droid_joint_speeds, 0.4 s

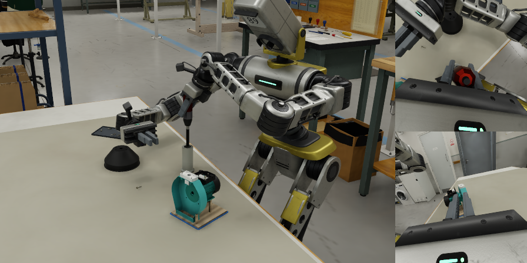R joints 40 37 -33 80 135 -61 100, 528 -107 173, 17 99 3, 99 -17 0, 10. L joints 87 3 -69 102 79 -85 23, 360 -146 221, 15 -47 -87, -96 -29 0, 30. Torso joints 314. Base. Camera 1278 920 724, -62 -68 -38, -74 67 1

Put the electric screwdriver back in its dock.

[0.00, 0.00, 0.00, 0.00, 0.00, 0.00, 0.00, 0.91, -0.24, 0.05, -0.21, 0.10, -0.26, 0.19, -0.02, 1.00, 0.000, 0.000, 0.000, 0.000]
